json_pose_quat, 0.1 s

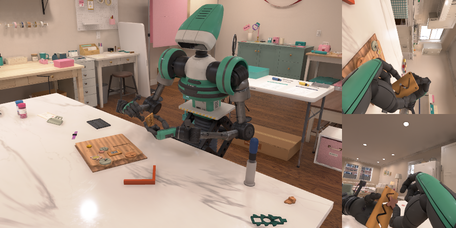R 452 -28 211, 0 91 -41, 50 36 79, 20, tips 17 23 106, 17 71 108, 6 43 74, -10 40 65, -22 39 60. L 442 9 198, 1 -91 42, -87 20 45, 27, tips 15 -18 125, 15 -75 126, 6 -45 65, -10 -43 57, -22 -41 52. Base. Camera 1370 989 713, -70 -64 -34, -68 73 2
{"right": {"position": [0.452, -0.028, 0.211], "rotation": [0.138, -0.216, -0.813, -0.523], "gripper": 0.020, "thumb": [0.017, 0.023, 0.106], "index": [0.017, 0.071, 0.108], "middle": [0.006, 0.043, 0.074], "ring": [-0.010, 0.040, 0.065], "little": [-0.022, 0.039, 0.060]}, "left": {"position": [0.442, 0.009, 0.198], "rotation": [0.728, 0.467, -0.265, 0.427], "gripper": 0.027, "thumb": [0.015, -0.018, 0.125], "index": [0.015, -0.075, 0.126], "middle": [0.006, -0.045, 0.065], "ring": [-0.010, -0.043, 0.057], "little": [-0.022, -0.041, 0.052]}, "base": [0.000, 0.000, 0.000]}

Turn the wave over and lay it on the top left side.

{"right": {"position": [0.453, -0.015, 0.204], "rotation": [0.148, -0.220, -0.816, -0.514], "thumb": [0.017, 0.023, 0.107], "index": [0.017, 0.072, 0.108], "ring": [-0.010, 0.040, 0.066], "little": [-0.021, 0.039, 0.059]}, "left": {"gripper": 0.012, "thumb": [0.015, -0.025, 0.124], "index": [0.016, -0.067, 0.125], "middle": [0.007, -0.044, 0.065], "ring": [-0.011, -0.042, 0.057], "little": [-0.021, -0.041, 0.052]}}
